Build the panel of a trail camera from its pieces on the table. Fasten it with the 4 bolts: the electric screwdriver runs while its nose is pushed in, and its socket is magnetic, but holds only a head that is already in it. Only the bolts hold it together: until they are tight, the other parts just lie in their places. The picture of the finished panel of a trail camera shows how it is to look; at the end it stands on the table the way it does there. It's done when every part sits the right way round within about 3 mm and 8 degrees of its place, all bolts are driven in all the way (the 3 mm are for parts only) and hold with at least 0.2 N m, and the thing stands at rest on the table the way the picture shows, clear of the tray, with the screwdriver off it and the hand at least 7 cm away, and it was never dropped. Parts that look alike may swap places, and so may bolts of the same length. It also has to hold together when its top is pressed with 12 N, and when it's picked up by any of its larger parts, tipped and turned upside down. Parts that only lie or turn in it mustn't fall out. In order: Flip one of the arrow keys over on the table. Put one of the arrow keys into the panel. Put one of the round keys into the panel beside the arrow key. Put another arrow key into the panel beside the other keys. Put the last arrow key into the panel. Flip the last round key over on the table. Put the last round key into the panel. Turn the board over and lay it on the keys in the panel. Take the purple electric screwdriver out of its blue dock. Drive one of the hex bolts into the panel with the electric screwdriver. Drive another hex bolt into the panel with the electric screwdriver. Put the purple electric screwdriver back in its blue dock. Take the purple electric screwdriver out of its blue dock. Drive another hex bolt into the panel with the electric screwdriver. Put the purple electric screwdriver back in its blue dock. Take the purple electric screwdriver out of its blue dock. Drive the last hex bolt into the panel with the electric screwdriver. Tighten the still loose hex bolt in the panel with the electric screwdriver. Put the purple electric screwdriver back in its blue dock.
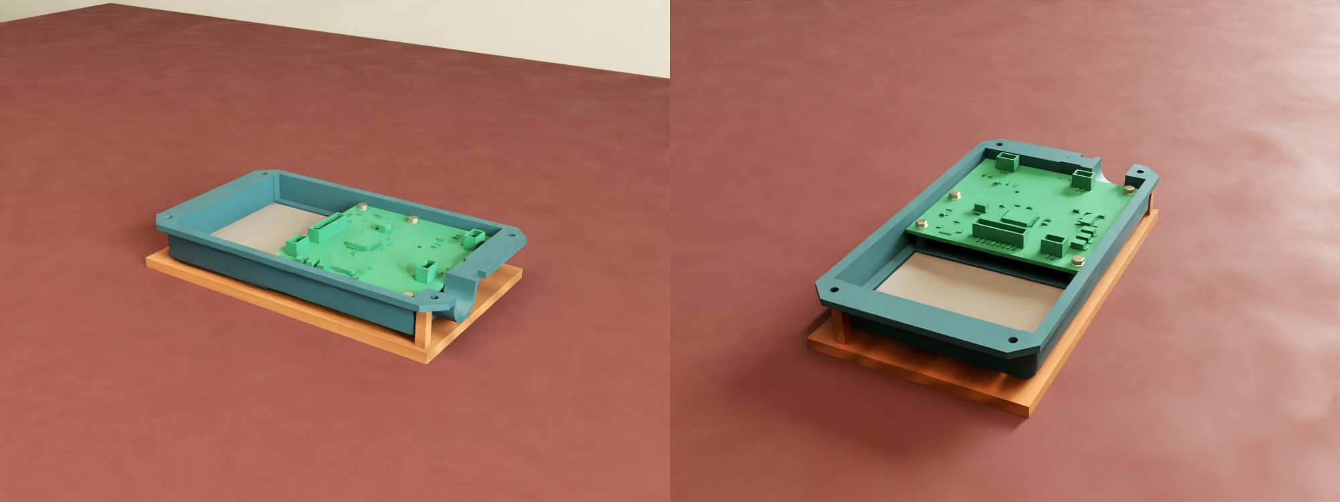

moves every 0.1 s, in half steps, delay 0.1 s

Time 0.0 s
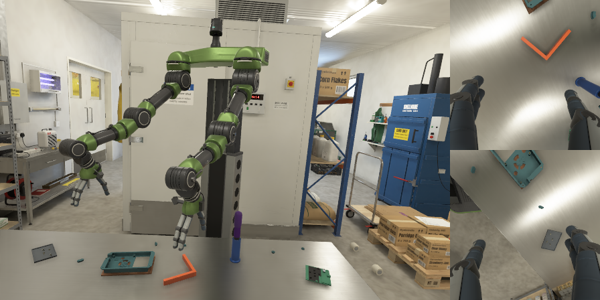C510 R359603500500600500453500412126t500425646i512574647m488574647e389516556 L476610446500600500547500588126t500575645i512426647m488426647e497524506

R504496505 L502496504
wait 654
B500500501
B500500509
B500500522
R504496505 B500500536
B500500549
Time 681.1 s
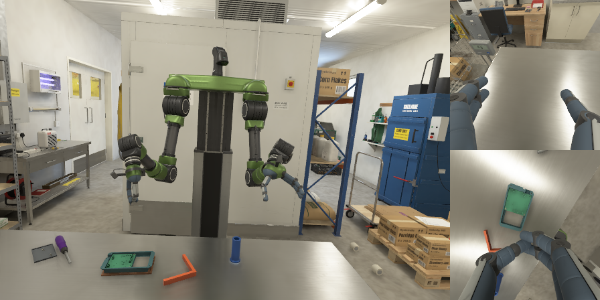C510 R409597488499600503447497585000t500501639i512501643m488502643e422590570 L556572461519560422402514487118t500568645i512433646m488433647e546590573

R500460500e508410523 L500460500e492412527
R499478502e508430523 Le492430527
Re507448520 Le495450524
hold
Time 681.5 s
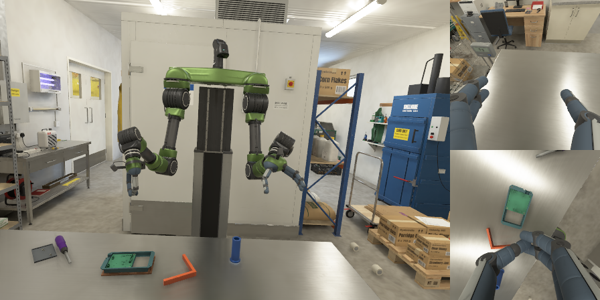C510 R409590488499600503447497585000t500501639i512501643m488502643e422580571 L556566460519560422402514487118t500568645i512433646m488433647e546580575

hold
hold
hold
hold
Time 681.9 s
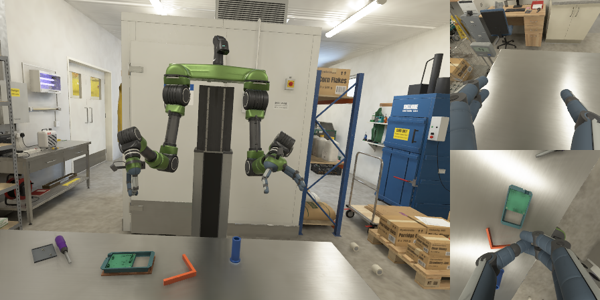C510 R409591488499600503447497585000t500501639i512501643m488502643e423576573 L556566460519560422402514487118t500568645i512433646m488433647e545576577

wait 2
Rt500516490m500486493
R495500504500498503500t500512493i500489494m500489495
R485502506500494507500t500515491i500486493m500486493 L500498503
R467508510498488516500t500512494i500489495m500489495
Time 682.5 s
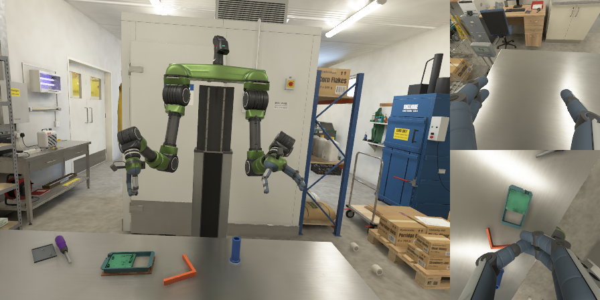C510 R409591488499600503447496585000t500500640i512501643m488502643e423576573 L556566460519560422402514487118t500568645i512433646m488433647e545576577

R449512514496482525500t500501500i500499499m500498499
R424516521495474536500t500487505i500511503m500510503
R405518527496466545500t500489505i500509503m500507503
R390520533500458553500t500483504i500515502m500514502
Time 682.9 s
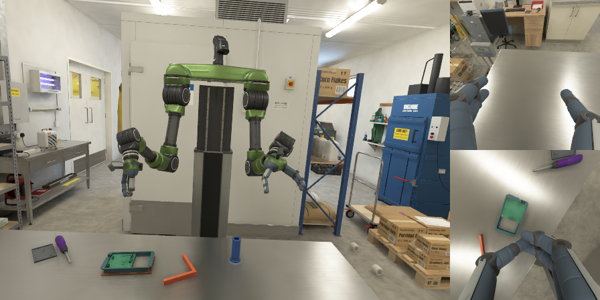C510 R401592489487599501440491580000t500498641i512503644m488505644e423577575 L556566460519560422402514487118t500568645i512433646m488433647e545576577

R384518538502454557500t500493502i500505501m500505501
R385514544507450558500t500490500i500510500m500510500
R388508546510448557500t500496500i500503500m500503500
R394504548515446556500t500491500i500510500m500510500
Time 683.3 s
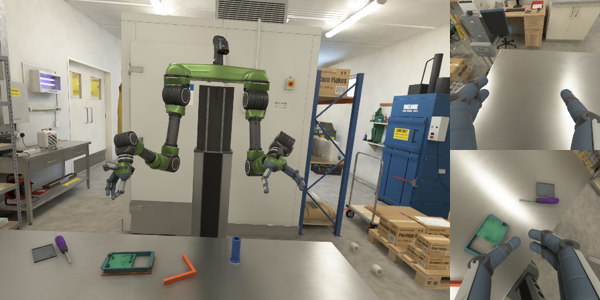C510 R382596494458591494428471563015t500483646i512515646m488515646e424578580 L556566460519560422402514487118t500568645i512433646m488433647e545576577

R400502547519444554500t500496500i500504500m500503500
R406504549523442552500t500491500i500510500m500509500
R410504550527440548500t500496500i500503500m500503500
R419508552530440543500t500492500i500509500m500510500
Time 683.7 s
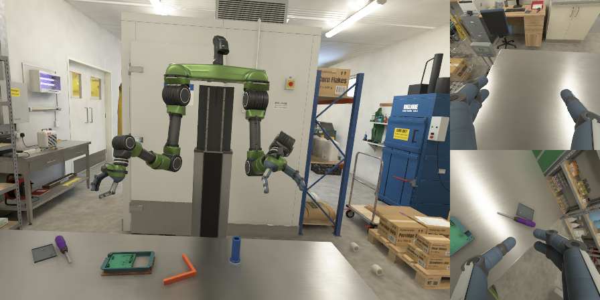C510 R364596502436575485426444536030t500475646i512523646m488522646e425578586 L556566460519560422402514487118t500568645i512433646m488433647e545576577

R426510552534440538500t500496500i500503500m500504500
R438516553538440536500t500492500i500509500m500509500
R445518554542440531500t500496500i500503500m500503500
R455524556545438526500t500492500i500509500m500509500
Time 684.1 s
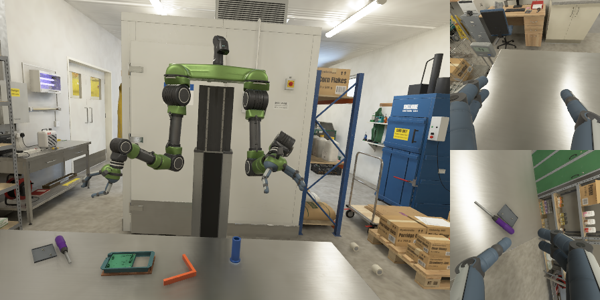C510 R351598509427563473435424500045t500468646i512530646m488530647e427579591 L556566460519560422402514487118t500568645i512433646m488433647e545576577

R463528560547438520500t500497500i500503500m500503500
R469534564548438516500t500492500i500510500m500509500
R473538570550440510500t500497500i500502500m500502500
R482542574551440506500t500491500i500509500m500509500
